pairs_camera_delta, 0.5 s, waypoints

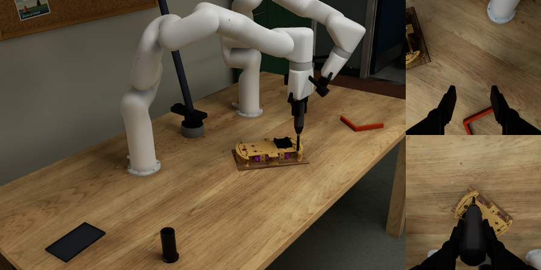R 344 -97 1529, 7 89 44, -70 36 -62, 33. L 497 -208 1800, -38 78 49, 23 -43 87, 60. Camera 815, -6 -90 -44

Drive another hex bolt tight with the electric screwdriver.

R: position x=+0 y=-3 z=-2 rotation rx=-0.1 ry=-1.7 rz=-0.8 grip=-33 | L: position x=+0 y=+0 z=+0
